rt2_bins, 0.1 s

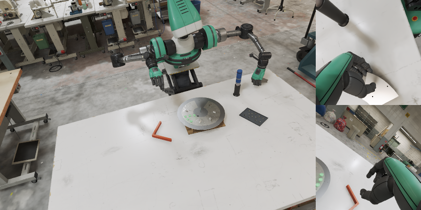R 528 -301 272, 42 1 -91, 91 0 42, 18, tips 15 24 124, 15 70 125, 6 43 74, -10 40 66, -21 39 60. L 420 464 23, -17 46 -87, -30 82 49, 24, tips 15 -27 124, 21 -67 125, 4 -66 125, -12 -67 122, -27 -69 109. Base. Camera 1569 -506 1064, -75 12 -66, 26 96 -13

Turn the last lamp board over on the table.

0 128 128 128 128 128 128 208 128 128 128 128 128 128 128 128 128 128 128 128 128 128 128 128 128 128 128 128 128 189 128 128 128 129 128 127 128 128 128 128 128 128 128 128 128 128 128 128
